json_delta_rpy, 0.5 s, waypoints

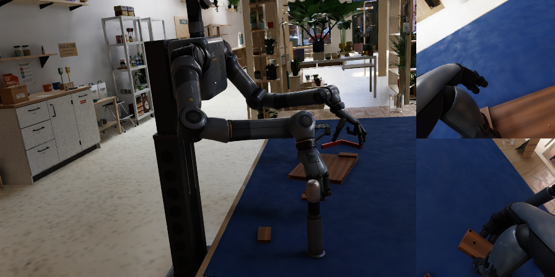R 519 -381 75, -6 22 -97, 38 -90 -22, 32, tips 17 22 123, 26 71 125, 6 71 124, -14 43 56. L 636 105 96, -16 -23 -96, -98 14 13, 93, tips 16 8 123, 29 -102 125, 6 -102 125, -13 -41 67. Base. Camera 549 -1536 576, -30 92 -25, 95 28 -11

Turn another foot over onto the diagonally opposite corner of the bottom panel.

{"right": {"position": {"x": 10.1, "y": 32.0, "z": 27.2}, "rotation": {"roll": 17.0, "pitch": 0.0, "yaw": 13.1}, "grip": 0.18, "thumb": {"thumb_x": 1.2, "thumb_y": 9.9, "thumb_z": -1.9}, "index": {"index_x": 0.1, "index_y": -5.0, "index_z": -0.9}, "middle": {"middle_x": 0.0, "middle_y": -4.9, "middle_z": -1.6}, "ring": {"ring_x": 0.1, "ring_y": 0.0, "ring_z": -0.1}}, "left": {"position": {"x": -4.3, "y": -39.9, "z": 32.8}, "rotation": {"roll": -13.5, "pitch": 13.8, "yaw": 8.4}, "thumb": {"thumb_x": 0.1, "thumb_y": 0.1, "thumb_z": 0.2}, "index": {"index_x": -0.2, "index_y": 0.0, "index_z": 0.0}, "middle": {"middle_x": 0.0, "middle_y": -0.2, "middle_z": 0.0}, "ring": {"ring_x": -0.2, "ring_y": 0.1, "ring_z": -0.5}}}
